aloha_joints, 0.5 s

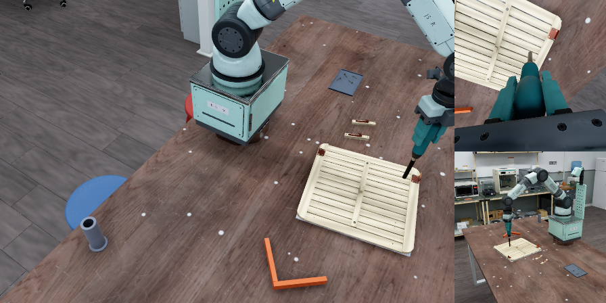R joints -11 41 -13 89 11 51 42, 541 -6 237, 1 -1 -100, 73 69 0, 34. Camera 485 -837 903, -37 57 -73, 84 54 0
[-0.197, 0.712, -0.226, 1.552, 0.184, 0.890, 0.726, 0.37]

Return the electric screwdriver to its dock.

[-0.033, 0.523, -0.249, 1.828, 0.165, 0.804, 0.519, 0.00]
